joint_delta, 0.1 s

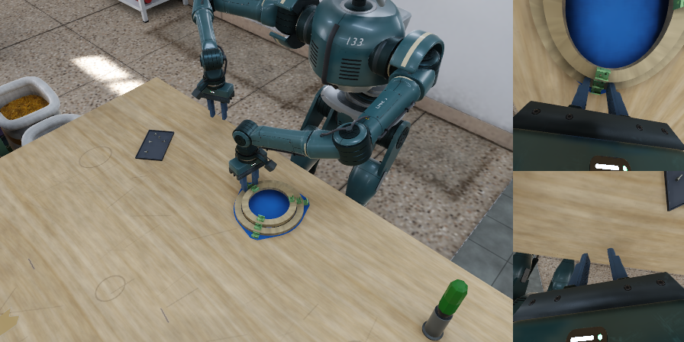R joints 102 73 -114 129 -95 78 33, 340 -288 872, 0 0 -100, 38 -92 0, 33. L joints 79 5 -101 79 -98 77 -21, 442 -42 786, 0 0 -100, 99 -12 0, 31. Torso joints 353. Base. Camera 1043 619 1759, -48 -51 -72, -70 71 -3

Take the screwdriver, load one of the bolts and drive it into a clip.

R500500500500500500500503
